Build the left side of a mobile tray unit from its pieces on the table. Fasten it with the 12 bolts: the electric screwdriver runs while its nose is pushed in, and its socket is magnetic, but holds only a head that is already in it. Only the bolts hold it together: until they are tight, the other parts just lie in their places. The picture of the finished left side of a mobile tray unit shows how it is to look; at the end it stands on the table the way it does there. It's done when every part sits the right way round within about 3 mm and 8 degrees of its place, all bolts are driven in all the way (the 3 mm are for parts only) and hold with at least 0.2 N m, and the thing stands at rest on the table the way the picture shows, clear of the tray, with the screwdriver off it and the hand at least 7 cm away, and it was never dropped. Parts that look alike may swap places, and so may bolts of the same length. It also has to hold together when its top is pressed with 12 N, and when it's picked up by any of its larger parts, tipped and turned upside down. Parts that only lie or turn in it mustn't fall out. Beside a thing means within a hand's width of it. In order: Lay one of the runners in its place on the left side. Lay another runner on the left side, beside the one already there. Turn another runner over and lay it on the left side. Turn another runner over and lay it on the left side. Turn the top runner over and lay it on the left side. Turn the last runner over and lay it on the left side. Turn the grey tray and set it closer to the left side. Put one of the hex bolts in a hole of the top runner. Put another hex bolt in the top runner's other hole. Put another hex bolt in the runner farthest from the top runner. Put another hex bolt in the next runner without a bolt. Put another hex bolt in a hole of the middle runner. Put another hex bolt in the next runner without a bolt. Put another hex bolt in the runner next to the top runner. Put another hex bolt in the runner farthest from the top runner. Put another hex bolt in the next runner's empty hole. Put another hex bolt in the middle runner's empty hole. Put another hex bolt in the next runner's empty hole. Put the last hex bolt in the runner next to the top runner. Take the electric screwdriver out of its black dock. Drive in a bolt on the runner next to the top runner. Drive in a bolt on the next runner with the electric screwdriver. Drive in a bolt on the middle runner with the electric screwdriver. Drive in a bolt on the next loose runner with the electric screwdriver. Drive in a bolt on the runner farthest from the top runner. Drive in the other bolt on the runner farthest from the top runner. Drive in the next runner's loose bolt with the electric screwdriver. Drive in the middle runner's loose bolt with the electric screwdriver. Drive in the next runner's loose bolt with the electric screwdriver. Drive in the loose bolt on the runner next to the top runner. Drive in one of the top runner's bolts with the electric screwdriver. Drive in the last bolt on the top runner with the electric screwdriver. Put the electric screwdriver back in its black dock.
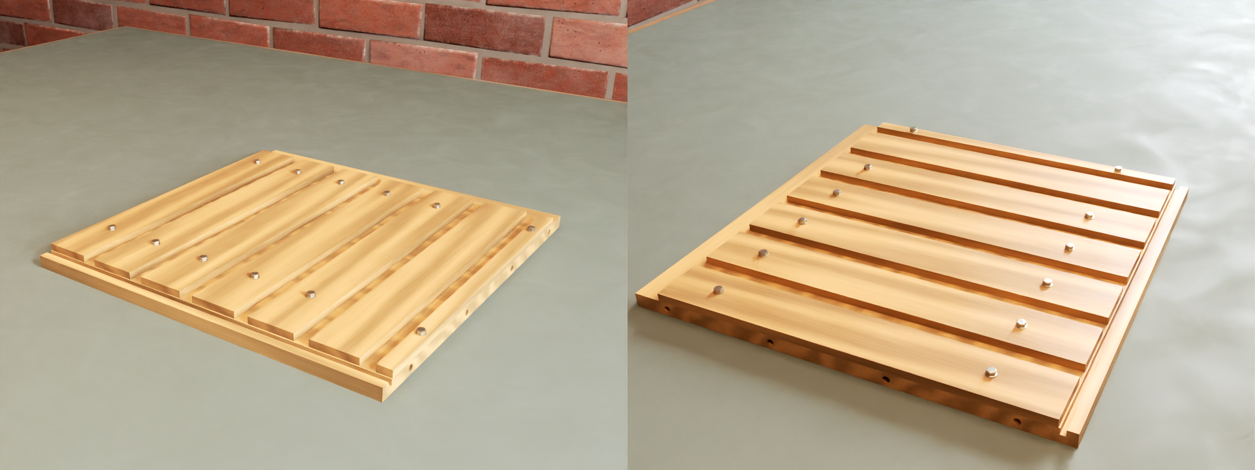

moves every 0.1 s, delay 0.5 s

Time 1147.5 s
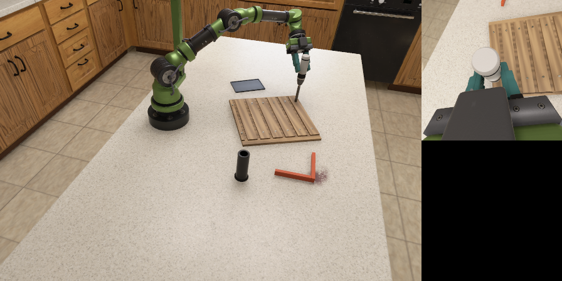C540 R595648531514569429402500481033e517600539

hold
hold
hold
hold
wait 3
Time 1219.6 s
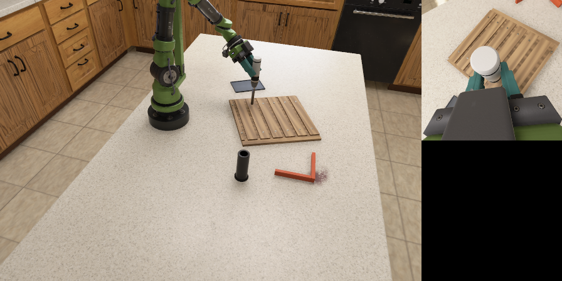C540 R546648525559568456440500420033e466559513

hold
hold
hold
hold
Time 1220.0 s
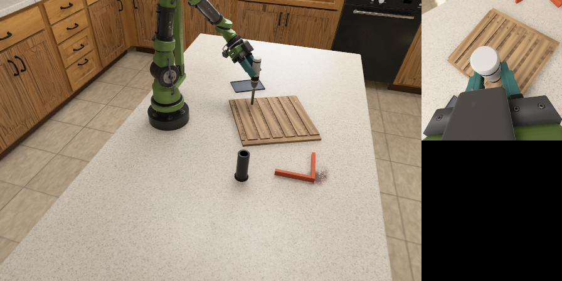C540 R546648525559568456440500420033e466559513

hold
R500504499501501501500
hold
hold
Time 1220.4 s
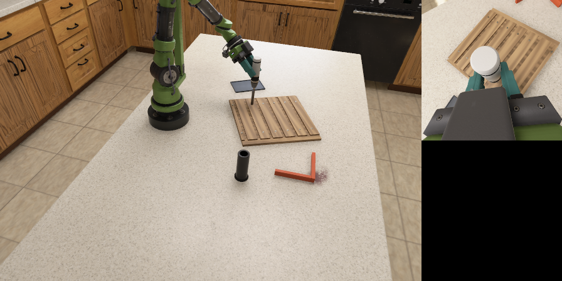C540 R546648525559568456441500419033e466559513

hold
hold
hold
hold
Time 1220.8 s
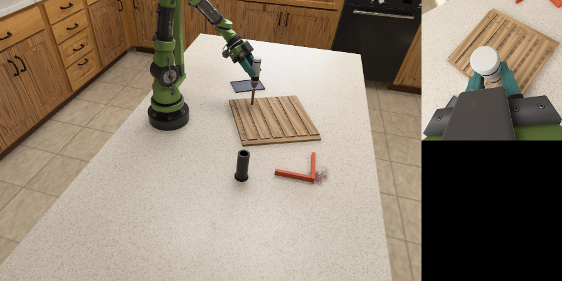C540 R546648525559568456440500420033e467559513

hold
hold
hold
hold
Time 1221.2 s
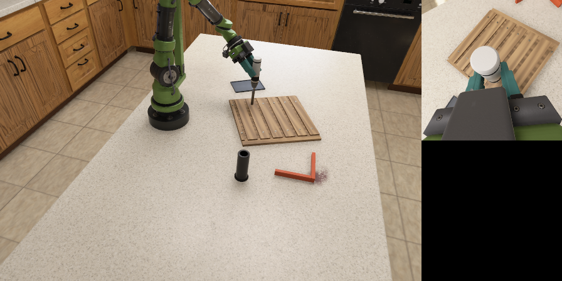C540 R546648525559568456440500420033e467559513

hold
hold
hold
hold
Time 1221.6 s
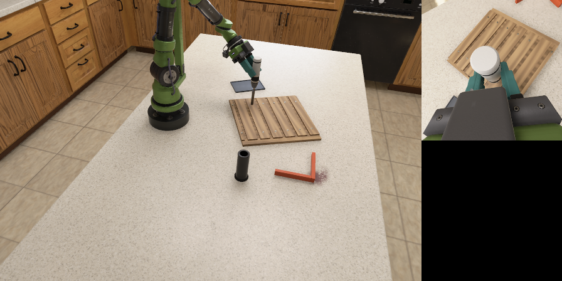C540 R546648525559568456440500420033e467559513

hold
hold
hold
hold
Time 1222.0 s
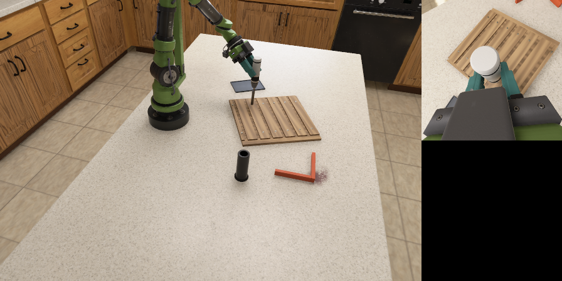C540 R546648525559568456440500420033e467559513

hold
hold
hold
hold
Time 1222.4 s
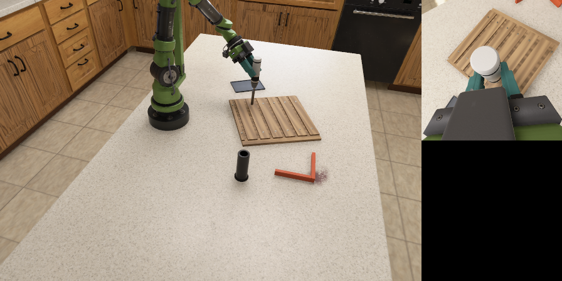C540 R546648525559568456440500420033e467559513

hold
hold
R499503500
hold
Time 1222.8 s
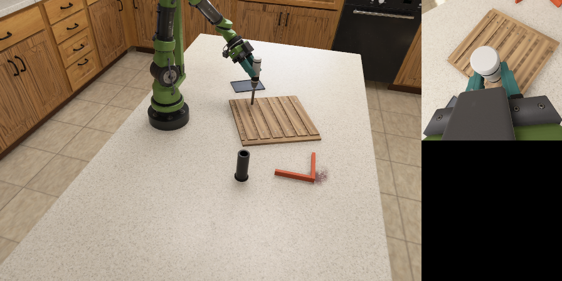C540 R546648525559568456440500420033e467559513

hold
hold
hold
hold
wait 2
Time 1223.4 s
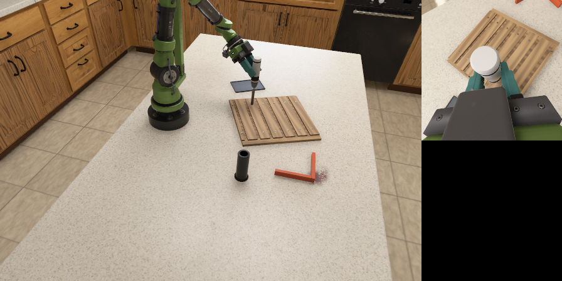C540 R546648525559568456440500420033e467559513

hold
hold
hold
hold
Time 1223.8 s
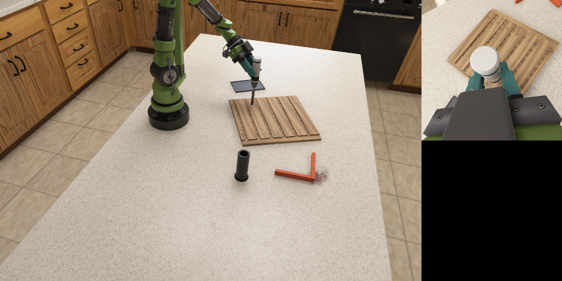C540 R546648525559568456440500420033e467559513

hold
hold
hold
hold
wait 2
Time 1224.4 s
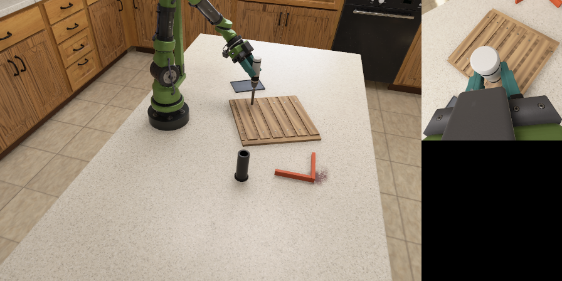C540 R546648525559568456440500420033e467559513

hold
hold
hold
hold
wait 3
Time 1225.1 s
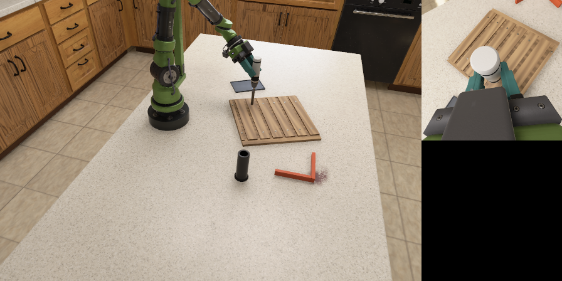C540 R546648525559568456440500420033e467559513

hold
hold
hold
hold
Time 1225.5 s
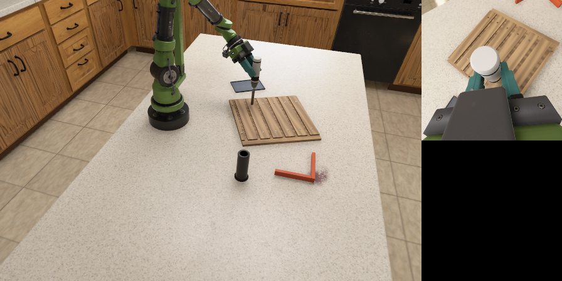C540 R546648525559568456440500420033e467559513

hold
hold
hold
hold
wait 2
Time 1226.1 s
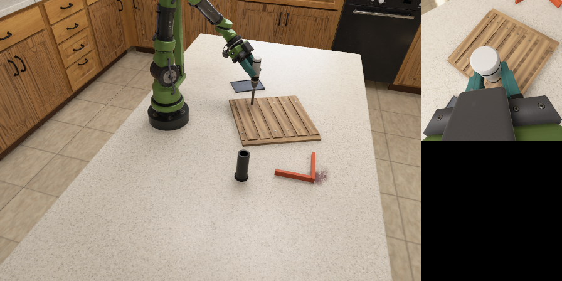C540 R546648525559568456440500420033e467559513

hold
hold
hold
hold
hold
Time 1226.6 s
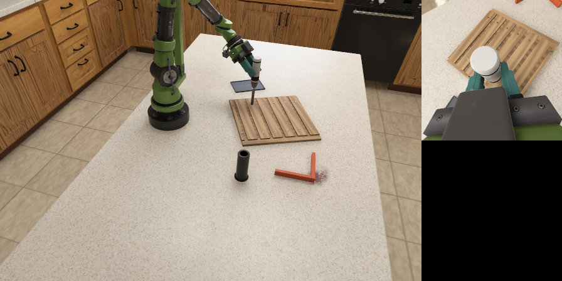C540 R546648525559568456440500420033e467559513

hold
hold
hold
hold
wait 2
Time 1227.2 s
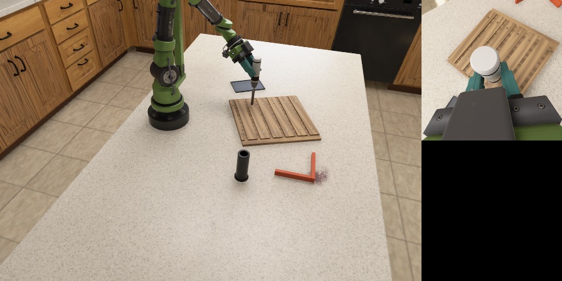C540 R546648525559568456440500420033e467559513

hold
hold
hold
hold
hold
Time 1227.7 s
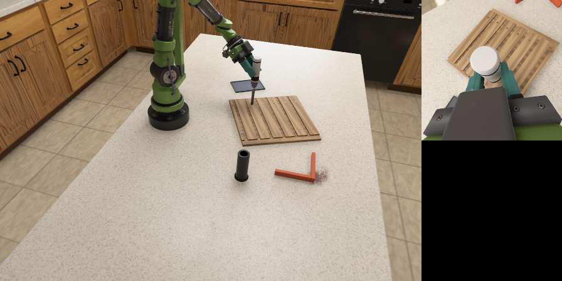C540 R546648525559568456440500420033e467559513

hold
hold
hold
R499502500501499501500
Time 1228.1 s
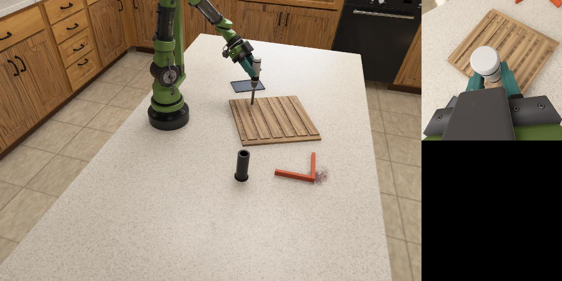C540 R546648525559568456440500420033e467559513

R499499500501498501500
R499497500501497501500
R499497500
R500495500500499501500
R500492500
R499492500500500500500
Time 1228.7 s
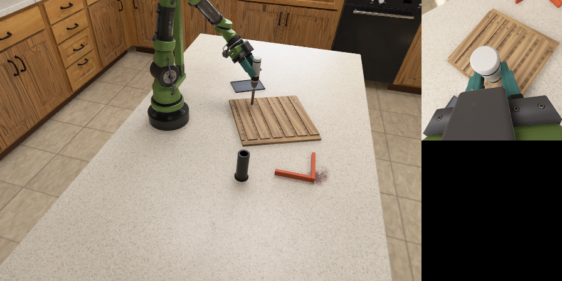C540 R546648525559567456441500419033e466559512

R498494500500502499500
R494494499500506500500
R489492498500511500500
R482492497500518500500
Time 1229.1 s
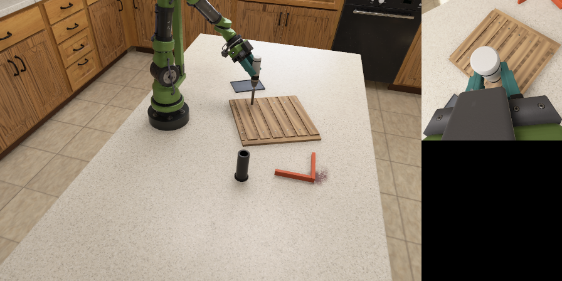C540 R546646525560568458443500418033e464559511

R475495496500523500500
R471498496499527500500
R470500496499528500500
R473502497500525500500
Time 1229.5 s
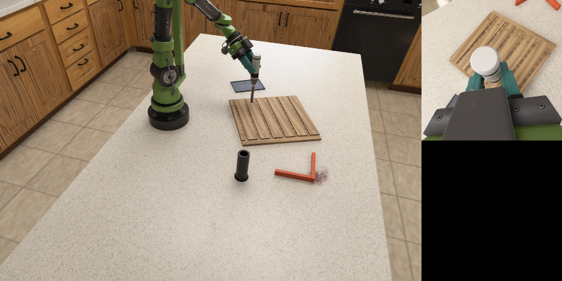C540 R544644525557568455438500422033e463558511

R476504498500521500500
R483504499499515500500
R490504500499508500500
R496502500500504500500
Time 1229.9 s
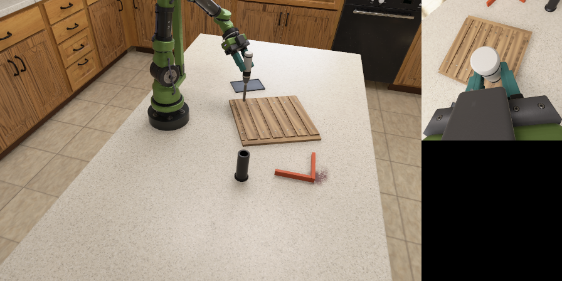C540 R534642523538568438415500447033e466559514

hold
hold
hold
R500500500
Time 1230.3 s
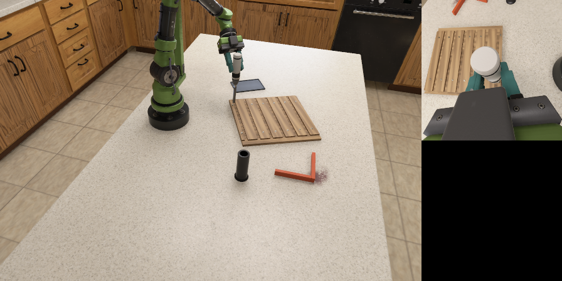C540 R525644522520568429404500472033e470560517

hold
hold
hold
hold
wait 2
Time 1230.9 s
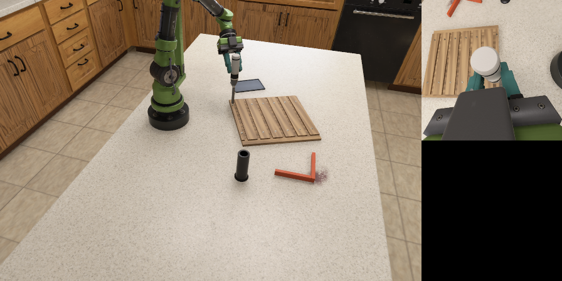C540 R524644522519568429403500474033e470560517

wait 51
R500501500
R501502499
R501503499
R501503500
R500502500
hold
R500502500
hold
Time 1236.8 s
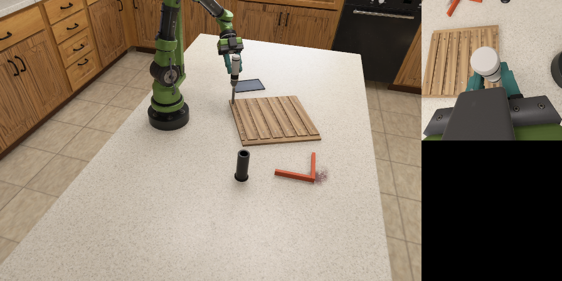C540 R525645522519568429403500474033e470560517

hold
hold
hold
hold
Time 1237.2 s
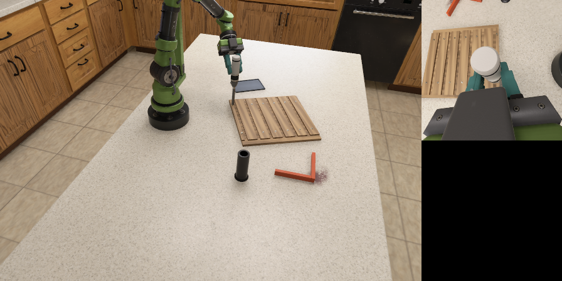C540 R525646522519568429403500474033e471560517

hold
hold
hold
hold
hold
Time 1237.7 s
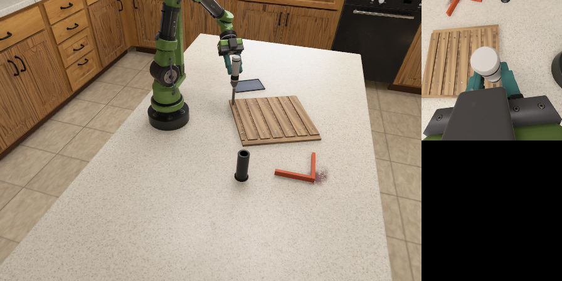C540 R525646522518568429403499474033e471560517

hold
hold
hold
hold
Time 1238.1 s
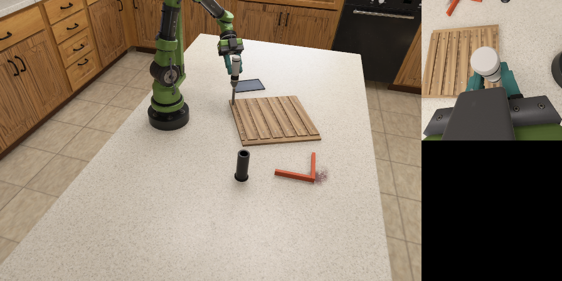C540 R525646522518568429403499474033e471560518

hold
hold
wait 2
R499500500
R499499500500501499500
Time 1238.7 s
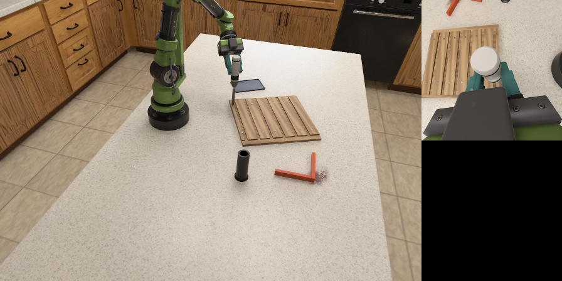C540 R525646522518568429403499474033e471560518

R499498500500504500500
R500496500500509500500
R500495500500516500500e515504503
R499496500500522500500
R499498500499524500500
R499499501499523499500
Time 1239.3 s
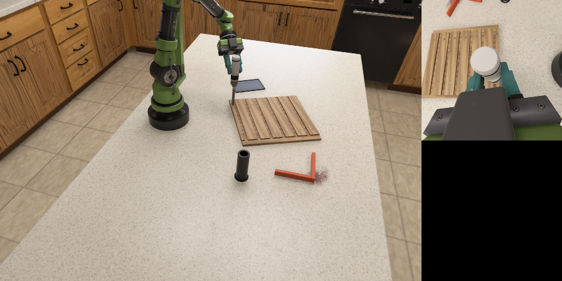C540 R524645522518568429403500475033e471560518

R500499501499518499500
R500499500500512500500
R500500500500507500500
hold
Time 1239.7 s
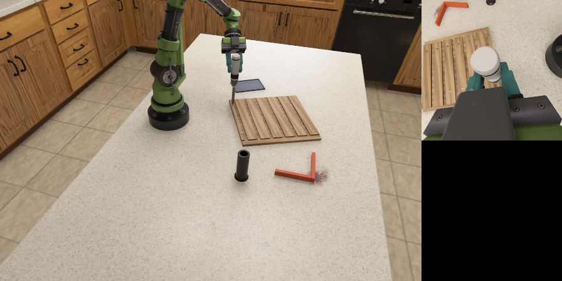C540 R524644522499568427400500501033e479563520

hold
hold
hold
hold
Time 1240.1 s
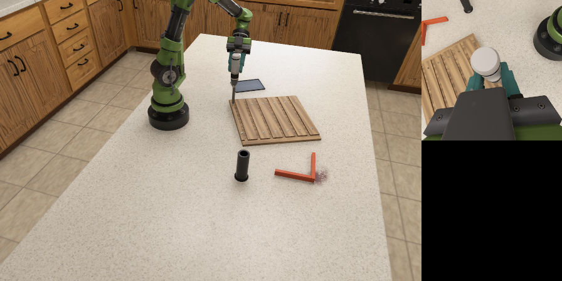C540 R524644522482568429403500525033e483564521

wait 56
R499500501
R499501501
R499503501
R499503500
R499502500
R500502500
